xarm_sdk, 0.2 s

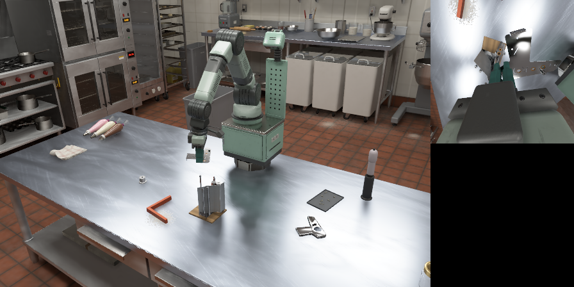R 463 21 236, -2 -8 -100, -87 -48 5, 8. Camera 1507 891 947, -72 -54 -43, -59 81 -4
arm.set_servo_cartesian([463.0, 21.1, 236.2, 177.1, -3.5, -61.0])
arm.set_gripper_position(74)

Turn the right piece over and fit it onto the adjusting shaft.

arm.set_servo_cartesian([467.2, 45.4, 251.2, 177.3, -2.8, -52.0])
arm.set_gripper_position(2)
